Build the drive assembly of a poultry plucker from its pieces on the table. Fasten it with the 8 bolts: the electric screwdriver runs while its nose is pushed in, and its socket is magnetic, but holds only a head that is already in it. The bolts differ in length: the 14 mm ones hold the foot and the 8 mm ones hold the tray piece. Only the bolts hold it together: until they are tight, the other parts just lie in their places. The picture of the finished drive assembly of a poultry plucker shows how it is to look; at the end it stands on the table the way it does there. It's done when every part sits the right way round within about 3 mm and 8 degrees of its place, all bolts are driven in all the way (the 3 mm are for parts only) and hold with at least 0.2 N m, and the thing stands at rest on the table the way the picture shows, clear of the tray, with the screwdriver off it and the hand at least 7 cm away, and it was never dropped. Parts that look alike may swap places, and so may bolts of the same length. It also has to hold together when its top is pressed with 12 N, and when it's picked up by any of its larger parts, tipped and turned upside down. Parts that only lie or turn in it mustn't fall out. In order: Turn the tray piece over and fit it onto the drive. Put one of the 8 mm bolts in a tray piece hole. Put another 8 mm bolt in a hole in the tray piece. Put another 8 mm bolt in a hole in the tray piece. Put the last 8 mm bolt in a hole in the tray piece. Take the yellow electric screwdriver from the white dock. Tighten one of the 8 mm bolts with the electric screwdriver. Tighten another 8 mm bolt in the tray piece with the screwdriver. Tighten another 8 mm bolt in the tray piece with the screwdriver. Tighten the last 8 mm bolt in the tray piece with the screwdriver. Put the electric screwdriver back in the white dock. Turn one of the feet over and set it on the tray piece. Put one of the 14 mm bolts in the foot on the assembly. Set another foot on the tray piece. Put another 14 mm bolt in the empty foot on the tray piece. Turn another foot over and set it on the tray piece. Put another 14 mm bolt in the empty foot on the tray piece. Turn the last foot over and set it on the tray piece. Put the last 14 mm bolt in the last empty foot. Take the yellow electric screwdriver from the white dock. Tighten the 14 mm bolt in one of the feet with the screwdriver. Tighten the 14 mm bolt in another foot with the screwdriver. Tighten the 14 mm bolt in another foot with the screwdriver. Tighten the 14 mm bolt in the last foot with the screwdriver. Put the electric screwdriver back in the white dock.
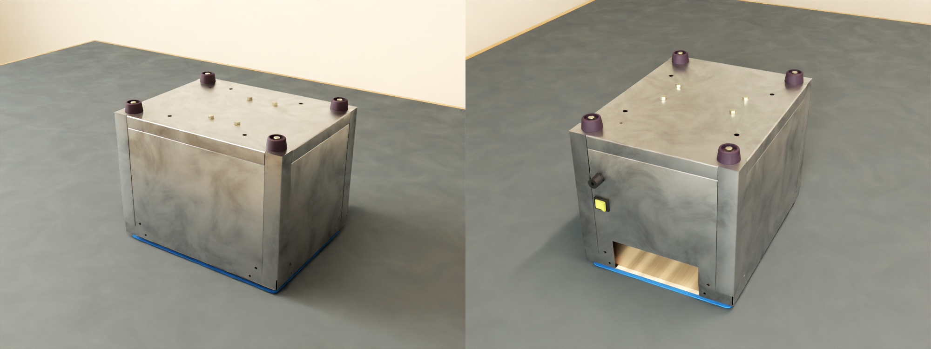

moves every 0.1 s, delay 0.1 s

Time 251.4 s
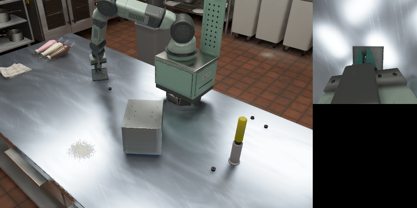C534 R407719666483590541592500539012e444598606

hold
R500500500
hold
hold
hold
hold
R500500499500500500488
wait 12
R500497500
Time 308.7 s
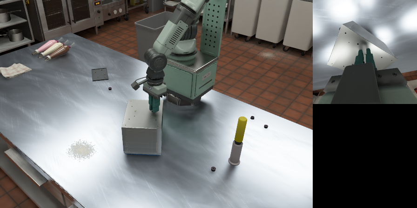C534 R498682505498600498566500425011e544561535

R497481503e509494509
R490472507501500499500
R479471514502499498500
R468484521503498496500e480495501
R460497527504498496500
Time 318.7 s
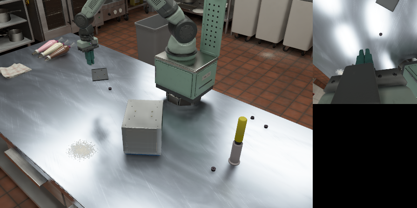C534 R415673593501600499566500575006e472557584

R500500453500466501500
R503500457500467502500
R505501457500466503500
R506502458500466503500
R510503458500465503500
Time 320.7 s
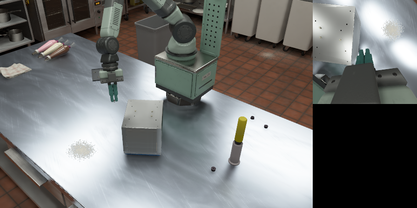C534 R460676510515591462407500463006e467562585

R537501473492465495500
R536501474492465494500
R534501475493466493500
R533503475494468493500
R524508482497477494500
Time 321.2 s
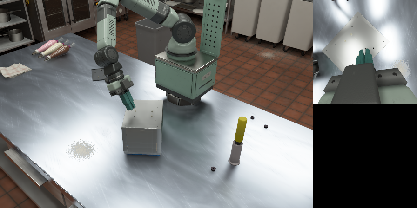C534 R479677496547583471448500415006e453581580

R512512490498487496500
R504510496499494498500
R501506499
R499504499
R498503499
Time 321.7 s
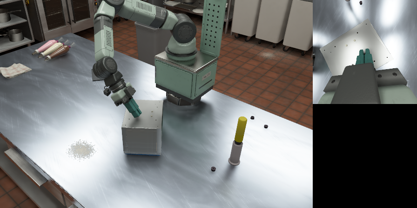C534 R482681494554581476459500409006e450589576

hold
R499501500500500501514
R500500500500500501507
hold
hold
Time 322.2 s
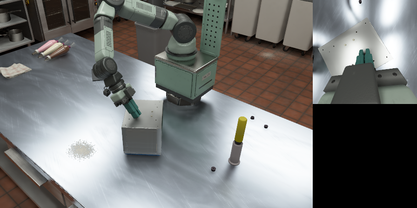C534 R482681494553581476459500409013e450589576

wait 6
R500500499502500504500
R502500499506500511500
R503501499510500520500
R502503500513500527500
R500503500512500526500
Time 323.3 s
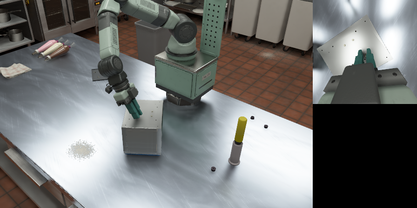C534 R483682493535592485459501409013e464574563

R500501500509500521500
R500501500506500513500
R501500500503500506500
hold
hold
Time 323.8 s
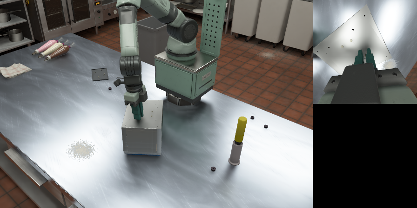C534 R483683493509599496458500409013e477567554

hold
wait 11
R500499500497500494500
R500497500493500485500
R499497501489501476500
R499496501485502469500
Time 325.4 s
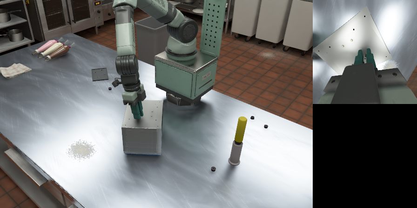C534 R483682493519598492458501409013e471570558

R498496500483502466500
R497497500482502465500
R497497500482502465500
R497498500482502465500
R498498501484502470500
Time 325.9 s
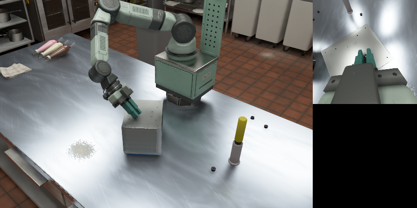C534 R482680493573559464455500410013e441612588

R498499501488502477500
R498500501493501486500
R499501500497500494500
R500501500
R500502500
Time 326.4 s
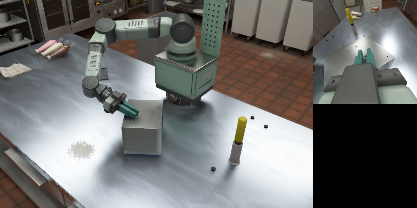C534 R481680494585529456454500411013e440629593

hold
hold
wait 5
R501500500
R502500500
R502501500
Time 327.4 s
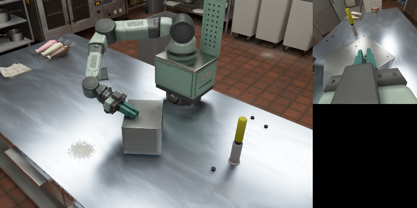C534 R481680494585529456454500411013e440629593

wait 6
R499500500
hold
hold
hold
hold
R500500500500501500487
hold
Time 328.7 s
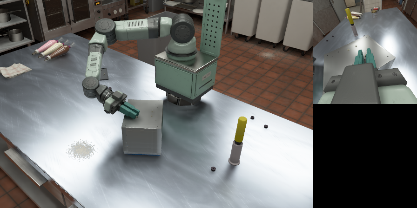C534 R481680494585529456454500411013e440629593

hold
hold
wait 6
R500497500501499503500
R500492500504499508500
R501490500509500517500
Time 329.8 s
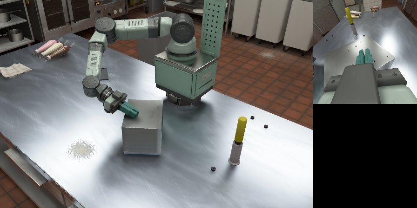C534 R481679494584532456454500411006e440628594

R501492499514500526500
R500495500517500532500
R499498501519500534500
R499500502520500535500
R499502503519500534500
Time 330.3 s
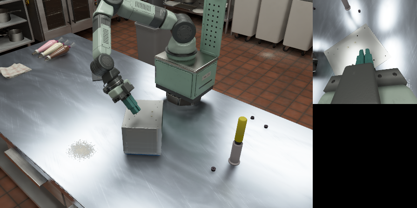C534 R481677494553580473454501411006e449590581

R498503503518500534500
R498504502518500535500e568458445
R497506502514500527500
R498508501509500516500
R499509501505500508500
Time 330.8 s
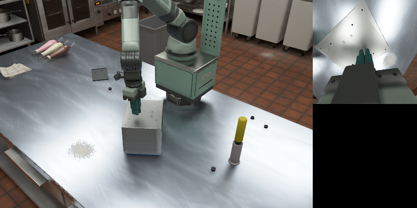C534 R480679495502600499453500412006e480563555

hold
hold
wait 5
R500501500
R501502500
R501502500
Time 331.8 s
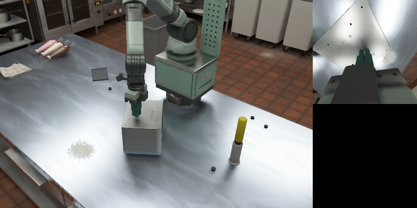C534 R480681495498600502453500412006e483564551

R500503500
hold
R500502500
hold
R500502501
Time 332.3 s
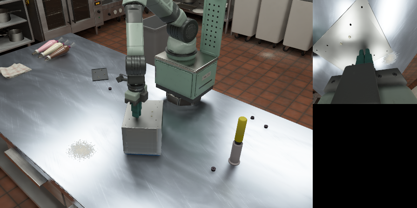C534 R480682495498600502453500412006e483564550

hold
R500501500
R500501500
hold
hold
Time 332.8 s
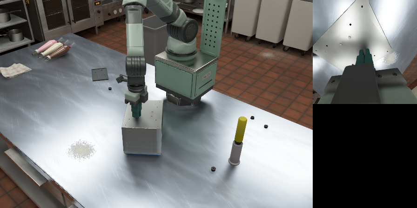C534 R480683495498600502453500412006e483565550

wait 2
R500500500500498500500
R500500501500492500500
R500501502500483500500
R500501503500471500500
R500502504500461500500
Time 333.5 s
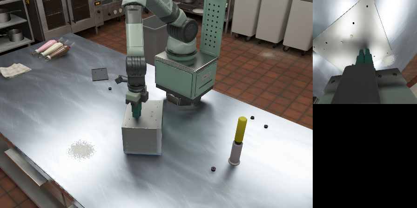C534 R480683496497600501470500405006e481565552

R500502504500454500500
R500502505500451500500
R500502505500450499500
R499502504501451499500
R498502503501450500500
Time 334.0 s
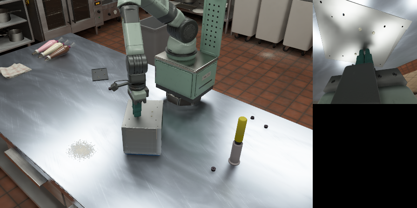C534 R480683498497600499545500411006e475567556

R497503503500451500500
R497502502500453499500
R497502502501456499500
R498503502501465499500
R499503501500478500500
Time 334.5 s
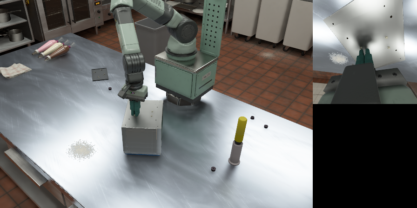C534 R478683499499600498599500485006e464574563

R501503501500496500500
R502502500500515499500
R504502500501533499500
R505502499501545500500e514491488
R505503498500552500500
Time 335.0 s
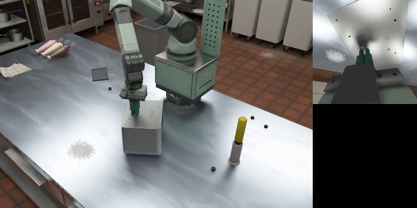C534 R479683499499600497596500474006e466572562

R505503497500556500500
R504503497500557500500
R502503496500557500500
R501503496500558499500
R500502495500558500500
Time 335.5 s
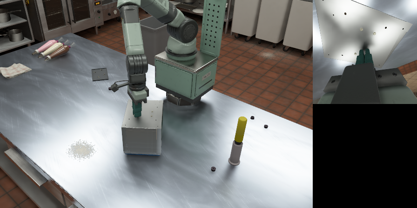C534 R481683497497600499531500405006e476567555

R499502496500557500500
R498502496500558500500
R497501496500557500500
R497501496501558501500
R496501497500557501500
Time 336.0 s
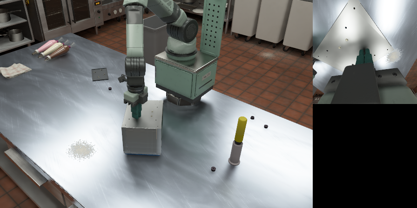C534 R480683495498600502434500425006e485564549

R496501498500556500500
R495501500500556500500
R495501501500556500500
R495501502500555501500
R495501503500556501500
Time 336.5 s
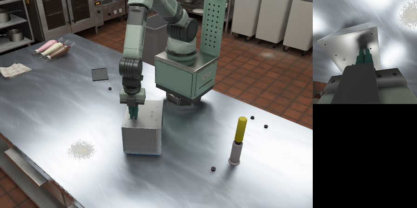C534 R477683494501600503404500528006e494563543

R496501504500556500500e509498495
R496502504500556500500
R497502505501555501500
R498502506501557501500
R500502506500556501500
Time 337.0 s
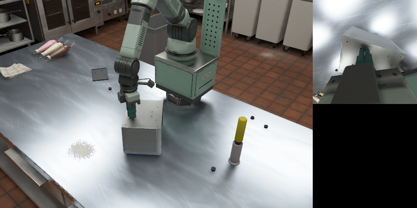C534 R475683496503600501476500597006e500562541

R501502505500555501500
R502502505500556500500
R503502504500556500500
R504502504501556500500
R504502503501555500500
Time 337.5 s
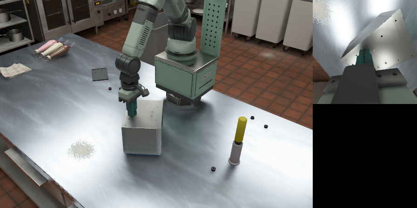C534 R476683498502600498571500570006e510561537

R505502502500555501500
R505502501501555501500
R505502500501557500500
R505502499500556500500
R504502498500553501500e521507490
